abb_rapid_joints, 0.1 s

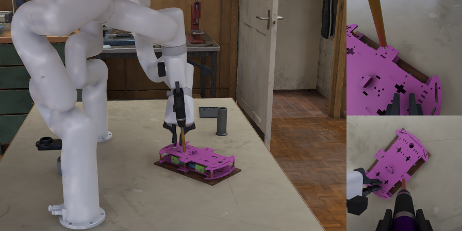R joints 29 -23 11 135 5 60 41, 353 -68 266, 10 10 -99, -7 -99 -11, 31. L joints 34 1 -3 146 62 38 -124, 362 55 86, -12 -56 -82, -98 21 0, 12. Camera 208 -1636 709, 8 95 -30, 100 -8 0
T_ROB_R: MoveAbsJ [28.9,-22.7,11.2,134.6,5.4,60.0,41.3], vmax, fine, tool0;
T_ROB_R: g_MoveTo 31.4;
T_ROB_L: MoveAbsJ [34.2,1.0,-3.3,146.5,62.0,38.0,-124.0], vmax, fine, tool0;
T_ROB_L: g_MoveTo 12.0;

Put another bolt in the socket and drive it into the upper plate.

T_ROB_R: MoveAbsJ [29.0,-22.8,11.2,134.6,5.4,60.0,41.3], vmax, fine, tool0;
T_ROB_R: g_MoveTo 19.1;
